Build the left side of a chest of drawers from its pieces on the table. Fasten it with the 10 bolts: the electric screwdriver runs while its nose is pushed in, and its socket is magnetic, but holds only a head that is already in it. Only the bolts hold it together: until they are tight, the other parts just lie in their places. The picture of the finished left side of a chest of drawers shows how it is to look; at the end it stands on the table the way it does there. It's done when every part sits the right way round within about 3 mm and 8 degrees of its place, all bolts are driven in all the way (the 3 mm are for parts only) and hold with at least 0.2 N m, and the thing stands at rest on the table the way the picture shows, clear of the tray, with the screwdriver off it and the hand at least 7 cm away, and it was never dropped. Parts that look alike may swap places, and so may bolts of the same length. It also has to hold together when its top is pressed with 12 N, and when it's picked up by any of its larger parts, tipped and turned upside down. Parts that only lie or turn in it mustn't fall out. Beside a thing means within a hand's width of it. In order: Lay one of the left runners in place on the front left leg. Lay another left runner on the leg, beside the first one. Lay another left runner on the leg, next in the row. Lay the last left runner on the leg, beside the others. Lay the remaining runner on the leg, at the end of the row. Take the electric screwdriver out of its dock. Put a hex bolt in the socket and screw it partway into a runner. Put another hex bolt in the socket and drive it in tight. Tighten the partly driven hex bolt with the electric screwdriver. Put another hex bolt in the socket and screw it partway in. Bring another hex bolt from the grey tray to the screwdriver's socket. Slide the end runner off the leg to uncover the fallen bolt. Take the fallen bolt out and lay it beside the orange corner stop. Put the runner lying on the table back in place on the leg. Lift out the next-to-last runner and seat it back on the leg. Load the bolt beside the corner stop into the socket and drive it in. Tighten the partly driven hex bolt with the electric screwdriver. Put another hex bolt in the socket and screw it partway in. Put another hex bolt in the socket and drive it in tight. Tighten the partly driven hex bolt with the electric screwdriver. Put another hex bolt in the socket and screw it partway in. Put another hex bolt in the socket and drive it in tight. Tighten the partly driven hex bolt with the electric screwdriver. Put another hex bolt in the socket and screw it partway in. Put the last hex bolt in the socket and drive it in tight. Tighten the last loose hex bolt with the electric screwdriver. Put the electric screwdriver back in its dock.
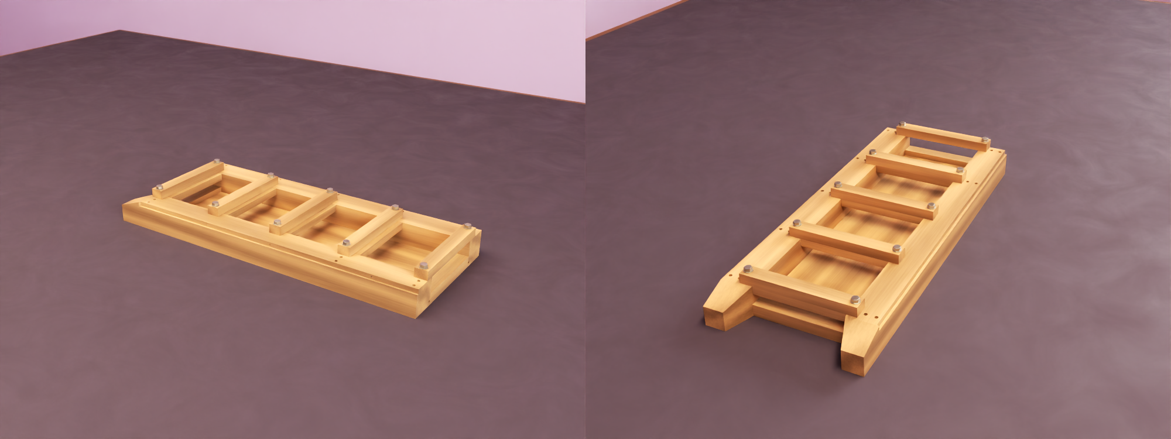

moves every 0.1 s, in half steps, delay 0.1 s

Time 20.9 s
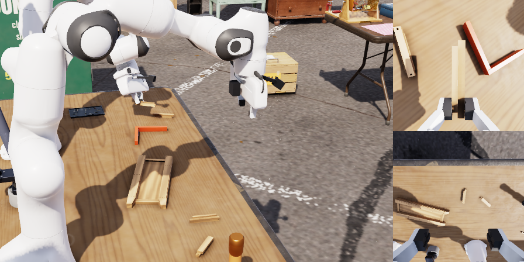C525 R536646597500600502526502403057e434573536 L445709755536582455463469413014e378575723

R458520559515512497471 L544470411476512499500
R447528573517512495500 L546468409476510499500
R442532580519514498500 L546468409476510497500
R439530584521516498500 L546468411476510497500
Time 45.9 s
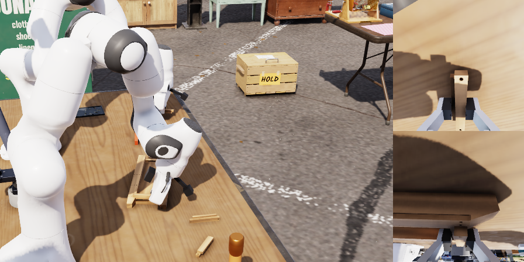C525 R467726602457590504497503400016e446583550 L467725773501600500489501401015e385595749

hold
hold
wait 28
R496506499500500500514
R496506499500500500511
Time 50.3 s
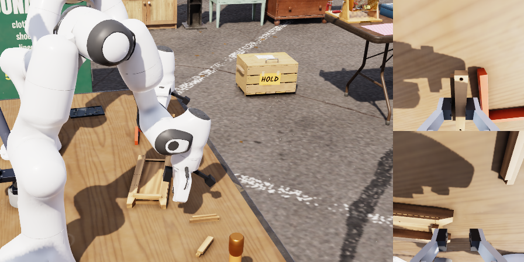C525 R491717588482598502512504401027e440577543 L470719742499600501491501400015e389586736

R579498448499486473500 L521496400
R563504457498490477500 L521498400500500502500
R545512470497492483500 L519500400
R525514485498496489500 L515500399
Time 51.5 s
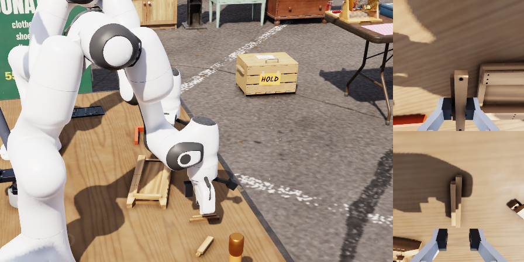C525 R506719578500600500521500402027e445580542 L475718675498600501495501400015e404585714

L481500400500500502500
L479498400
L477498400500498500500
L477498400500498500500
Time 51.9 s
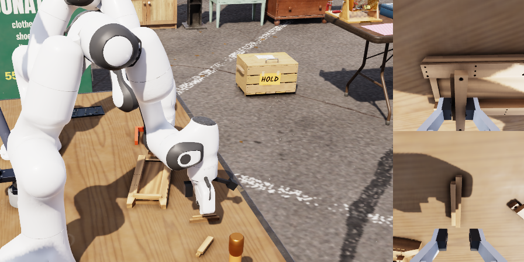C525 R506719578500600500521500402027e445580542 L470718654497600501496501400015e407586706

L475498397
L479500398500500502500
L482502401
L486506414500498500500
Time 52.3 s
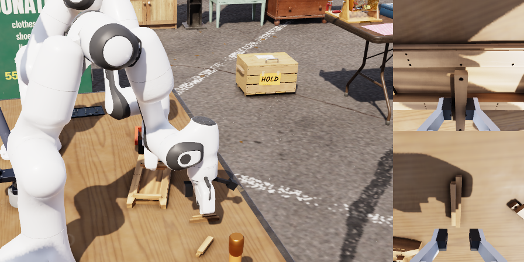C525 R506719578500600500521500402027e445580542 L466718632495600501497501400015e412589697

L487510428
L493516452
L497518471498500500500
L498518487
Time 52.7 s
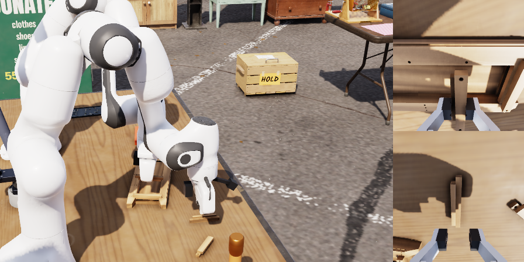C525 R506719578500600500521500402027e445580542 L464721620495600501498501400015e416593692

L497514495
hold
L500502500
hold
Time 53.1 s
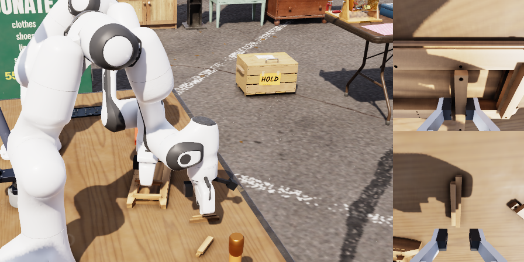C525 R506719578500600500521500402027e445580542 L464723620495600501498501400015e417594691

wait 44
R506500503499500504500 L500502500502500500500
R513500505498500510500 L500508500
R525500507496500522500 L500510500
R537500509494500533500 L502508500
R545502509492502541500
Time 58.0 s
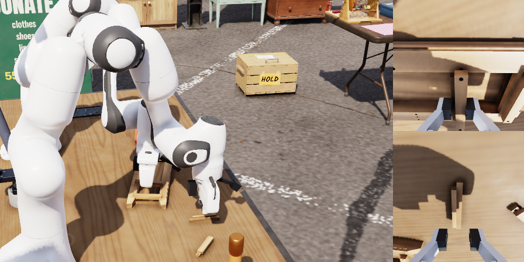C525 R510720579488599498521500402027e450583543 L464724620495600502498501400015e418596691

R543508508492502543500 L502500500
R531514506493502537500 L502500500501500496500
R517520505495502526500 L502504500501500494500
R506524503497500514500 L500506500500500492500
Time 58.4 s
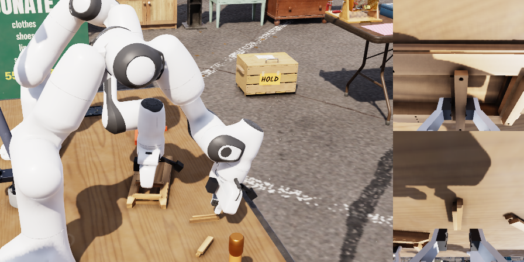C525 R518722581461592493520500402027e461593545 L464725620497600502498502400015e417595690

R496526501499500506500 L500506500499500494500
R492524498 L498506498501500496500
R492522498
R492518500
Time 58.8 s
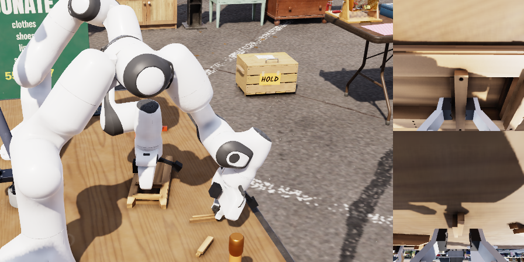C525 R517727581457590492519500402027e464597546 L464726619501600502498502400015e417595688

R492516500 L500502502
R494510499
R496506497
R498502500 L500502500
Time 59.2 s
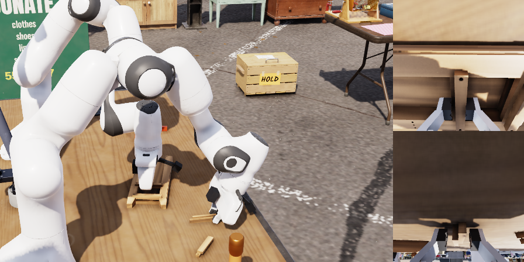C525 R516730581457590492519500402027e464597546 L464726620501600502498502400015e417595689

hold
R500502500500500500474
hold
hold
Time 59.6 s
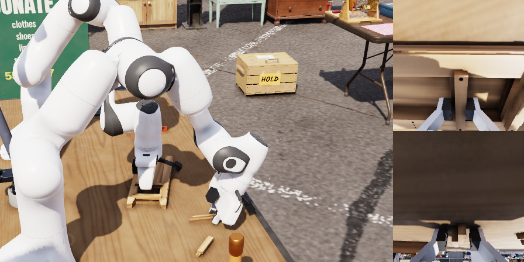C525 R516730581457590492519500402021e464597546 L464726620501600502498502400015e417595689

hold
hold
hold
R498498502
R498490502
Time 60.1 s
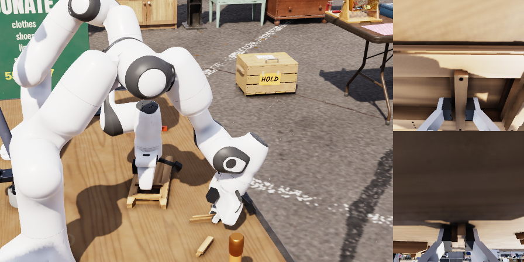C525 R515730581457590492519500402014e464597546 L464726620501600502498502400015e417595689

R498480500
R500470500
R500474500
hold
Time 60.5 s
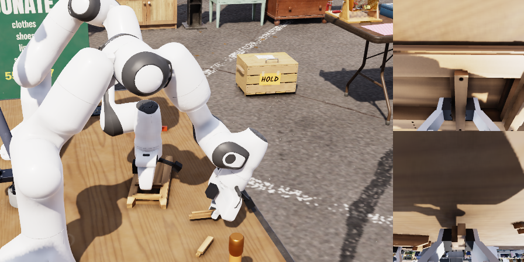C525 R515725581458590492519501402014e462594545 L464726620501600502498502400015e417595689

R498498500
hold
hold
hold
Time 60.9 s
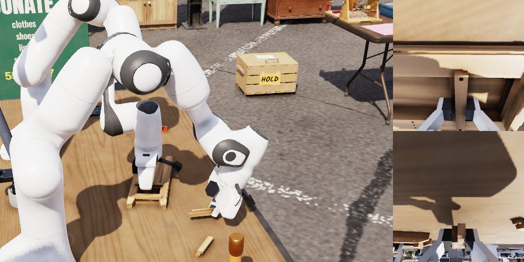C525 R515725581457590492519500402014e462594545 L464726620501600502498502400015e417595689

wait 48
L500502500500500500515
R502500500 L500502500500500500511
R502498500 L500500500
R500492498 L500492500
R500482500500504500500 L502482500
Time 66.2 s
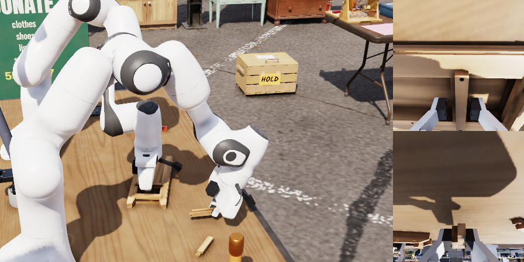C525 R515724581457590492519500402014e461594545 L464726620501600502498502400026e417595689

R499470506499512504500 L504470501498504498500
R496460511497524507500 L510460500499510494500
R494450519494536511500 L519448498500520490500
R495444524491546515500 L527440495501530484505
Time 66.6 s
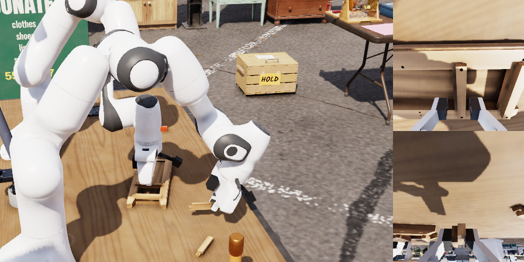C525 R515717583454588496506499400014e459591544 L465719619504600501492502400026e413590690

R495440527488552520500 L538438493502540478500
R496438530487556524500 L543438488505550474500
R498438532485556526500 L545438488508552471500
R498440532484554530500 L543436486510552469497
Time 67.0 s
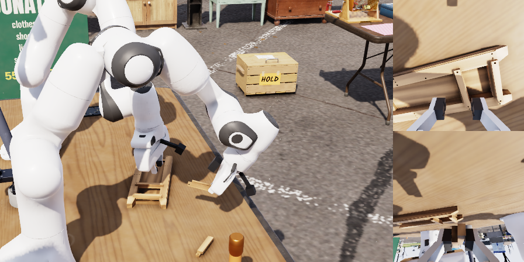C525 R514704589443581509468487406014e457589543 L473705618521598500461508408031e406584690

R496440532482550531500 L545436488512552470500
R495440527479548533500 L547436489516550470500
R497438528479548535500 L547436489518548469500
R499440526479546535500 L545434486521548467500
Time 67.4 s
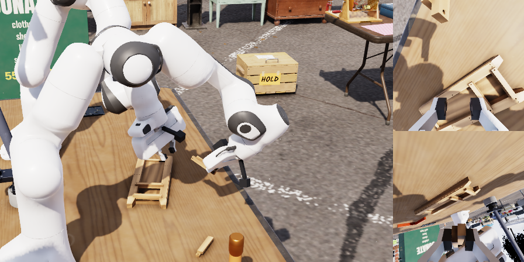C525 R513691595432570521441464428014e458589542 L483691615543590498434529431028e401581689

R499448526479538533500 L547434489523546468500
R498458522483528527500 L549434491526544468500
R497472516488520520500 L547438491528540469500
R498484508493512513500 L543444488526536470500
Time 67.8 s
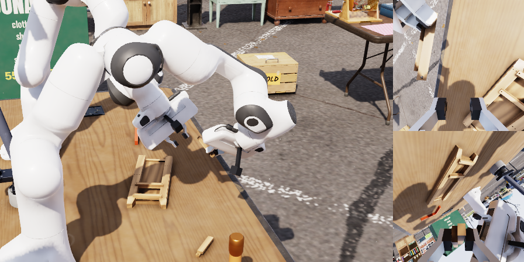C525 R512680600425558530435441452014e458589542 L493677613562578495425557465028e398579687

L543460490523530474500
L540480493520522481500
R500500500 L538502493512512488500
L538516495505506493500
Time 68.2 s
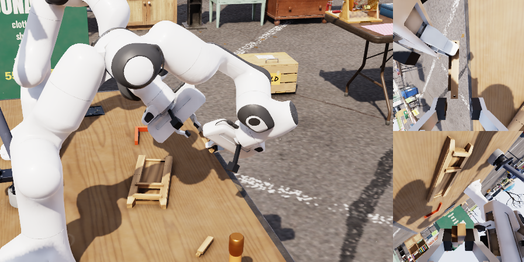C525 R512679601424556532436438455014e459590542 L502670611573568494432572491028e400580686

L533526496
L527522495
L519516498
L512510500
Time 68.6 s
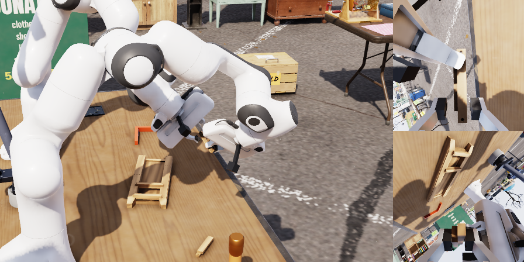C525 R512679601424556532436438455014e459590542 L509675610574567494433574493028e407585686

hold
L502500500500500500472
L500500500
hold
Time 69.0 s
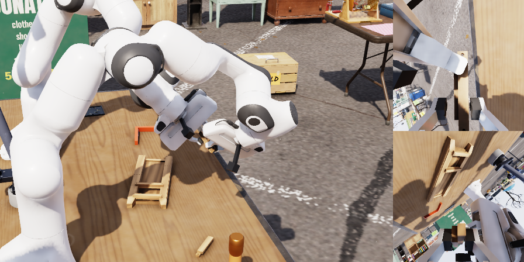C525 R512679601424556532436438455015e459590542 L510676610574567493433574493022e407586686

hold
R498502502500500500500
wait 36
R500500500500500500515
R500500500500500498514
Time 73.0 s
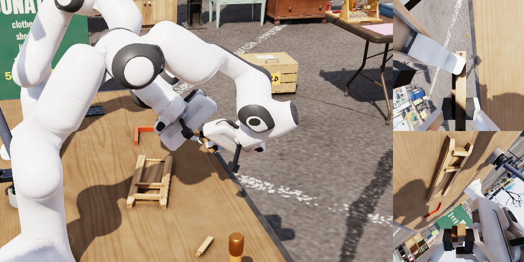C525 R512679601423555532436438455014e459590542 L510676610574567493433574494016e407586686

hold
R504496499
R513492494
R521484488
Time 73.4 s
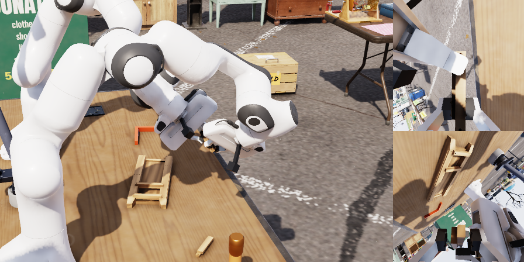C525 R513679601424556533435438455028e459590542 L510676610574567494433574493016e407586686

R526476483503496496500 L498504500
R525472478510490490500 L491508504495494503500
R517472473516484481500 L480516510489488506500
R508472469522476472500 L466524518480480508500
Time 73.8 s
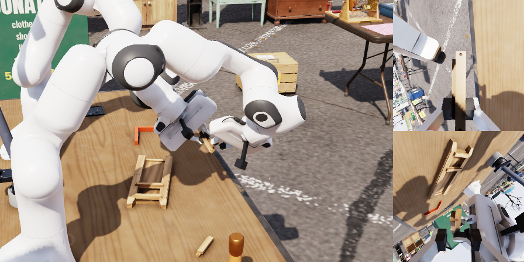C525 R518674597425559532435444449028e458589540 L508677611573568494432573489016e407585686

R501472465527470466500 L455536524473472511500
R495474462527464465500 L445546532469464514500
R493474460528460463500 L438552537466460518500
R491476462526458462500 L436554538464456517500
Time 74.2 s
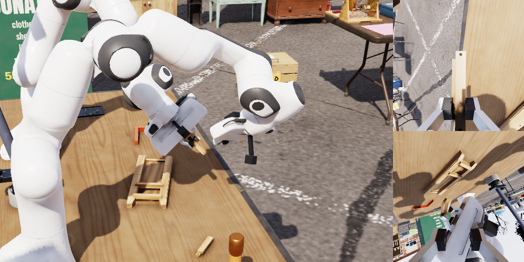C525 R518668589434570528439473425028e450581535 L498685616568573495432561458015e404583688

R491480460524456462500 L436556537464454517500
R493484462521454463500 L434558538466454516500
R493486462521454463500 L432556538468454516500
R493492462519452465500 L432556536470452519500
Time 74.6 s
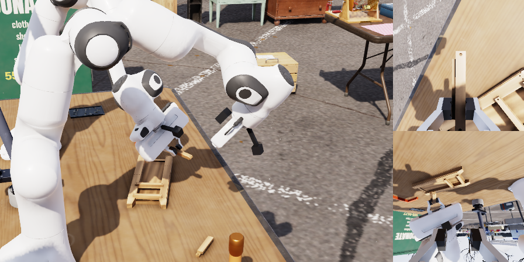C525 R517664580447582523465504406028e438574532 L484697624561579497447537424016e402581690

R493498460517452467500 L432556534472452517500
R495508460512450468500 L432556536473452515500e507504518
R498514459510448467500 L434556534475452515500
R495522460510448469500 L443554530479458514500
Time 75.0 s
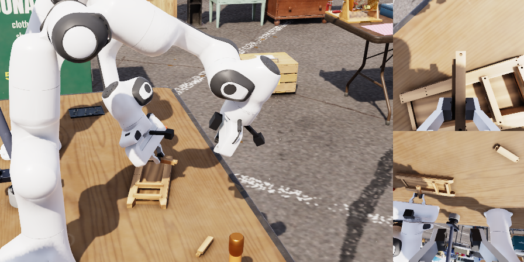C525 R515664572462591516506520402028e429570529 L469709632552585499477513404016e403582693

R494534458508448469500 L457550522484468511500
R493550460506446471500 L473542515491480506500
R493564462503446472500 L482534509495488503500
R492582466501450474500 L493524503
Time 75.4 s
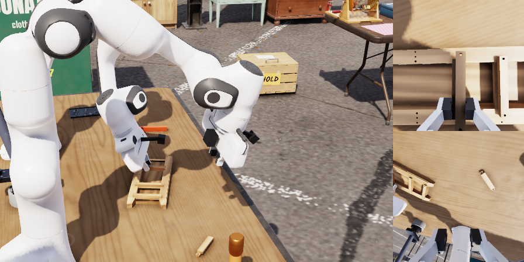C525 R514673563477597510549520415028e423568527 L461719636546589500498501400016e407585695

R492594470500456478500 L500514502
R491602474499462482500 L500506500500500502500
R492604476497466483500
R492608478497470485500
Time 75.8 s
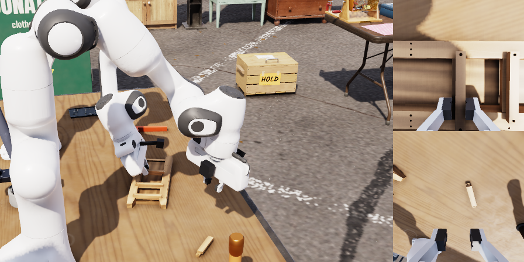C525 R513693557490599505576511436028e430570528 L460722637545589500499501400016e409586695

R494608478496474487500
R497604483498478489500
R498592489498480491500
R499576494497486493500
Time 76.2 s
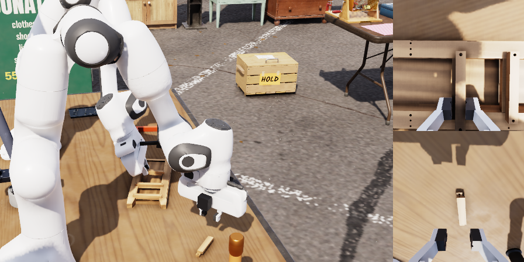C525 R512715553498600502588503453028e444577532 L461722637545589500499501400016e409586695

R501556496499494496500
R500536498500498498500
R500520500
hold
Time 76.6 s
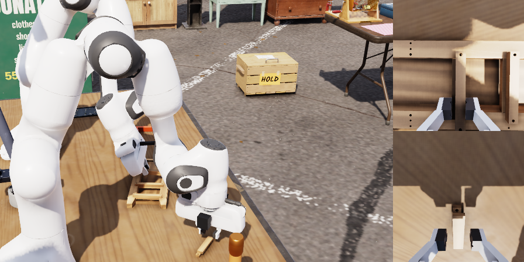C525 R512725552500600501591500458028e451582533 L461722637545589500499501400016e409586695

hold
hold
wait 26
R500502500 L500502500
R500504500 L500504500
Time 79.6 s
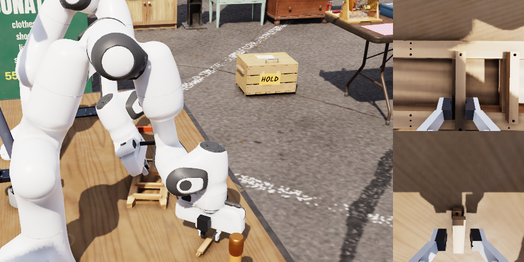C525 R512726552500600501590500457028e452582533 L461722637545589500499501400016e409586695

R500510498 L500508502
R502516498 L502506500
R500518500 L504504501
R500516500
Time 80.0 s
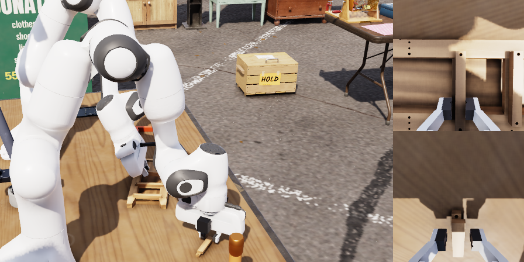C525 R512728552500600501590500457028e454584534 L461723637545589500499501400015e410587695

R502512500 L502502500500500498500
R500508500 L502504500501500494500
L500506500502500492500
L500508500500500492500
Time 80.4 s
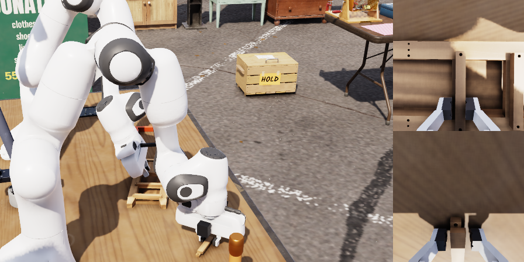C525 R512731552500600501590500457028e456585534 L461724637548588501499501400015e410588695

R500500500 L500508500
hold
R500500500500502500472
hold
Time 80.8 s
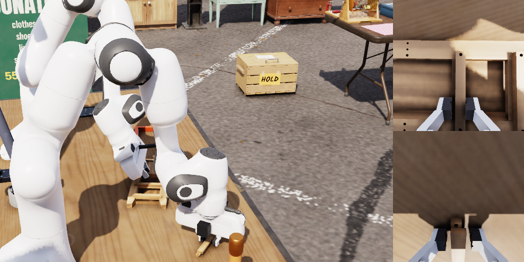C525 R512731552500600501590500457028e456585535 L461725637550586500499501400015e411589695

L500502500
hold
hold
hold
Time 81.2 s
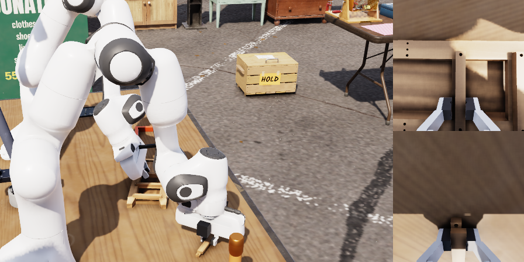C525 R512731552500600501590500457016e456585535 L461725637550586500499501400015e411589695

R500498500
R500490500
R500482500
R500472500
R500474500
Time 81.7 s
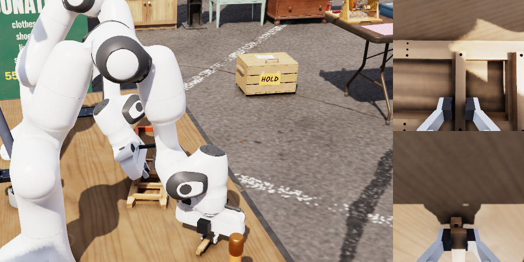C525 R512727552500600501590500457016e453583534 L461725637550586500499501400015e411589695

hold
R498498500
hold
hold
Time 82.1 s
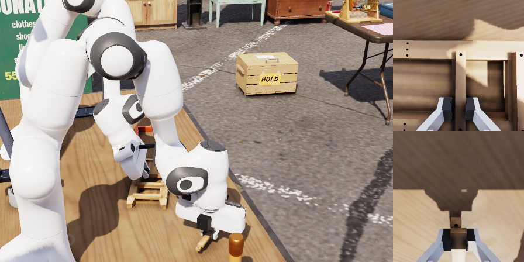C525 R512725552500600501590500457016e451581533 L461725637550586500499501400015e411589695

Re505500483 Le488490459
hold
hold
R500500500 L500502502
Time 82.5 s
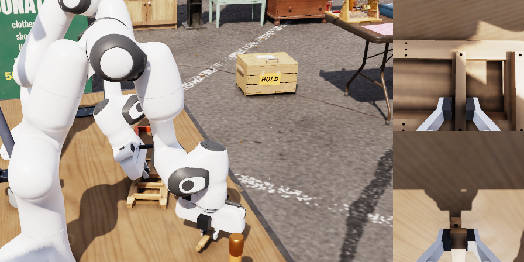C525 R512725552500600501590500457016e452582531 L461725637550586500499501400015e409587690

hold
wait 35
L500502500500500500514
L500502500500500500511
L500500500
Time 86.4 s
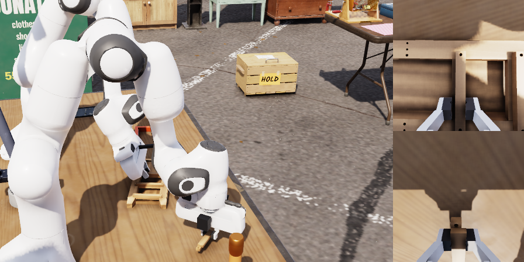C525 R512725552500600501590500457016e452582531 L461725637550586500499501400015e409587690

R500494500 L498494500
R499486504502500502500 L500482498
R498474512504500509500 L503470496498498498500
R496464520509502518500 L507460493495492495500
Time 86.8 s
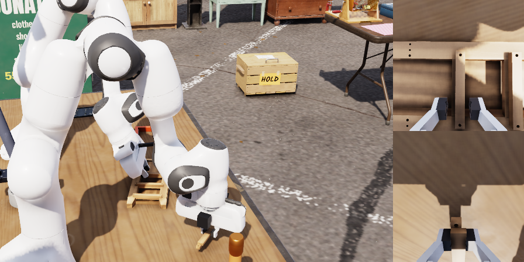C525 R512722553497600502590503457016e450580530 L461722637551586500500501400026e407585689

R498454532513502527500 L513448484488484489500
R498450544519502538500 L519442475483476484505
R497444558523504547500 L527438466475468481500
R495442566526504554500 L534436460468462475500
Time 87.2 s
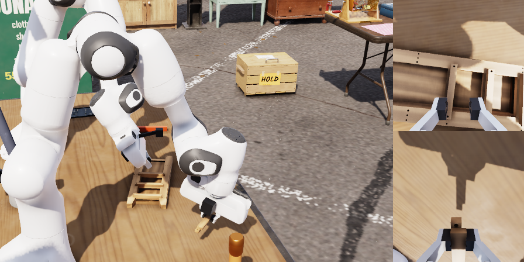C525 R511712562472595515584532457016e448578527 L465710632560580499517487402031e399579688

R493442570526502556500 L537436456463460472497
R491442569525504558500 L537438456460462474500
R489440569527504558500 L539436457458464474500
R489438567527504558500 L537436456456466473500
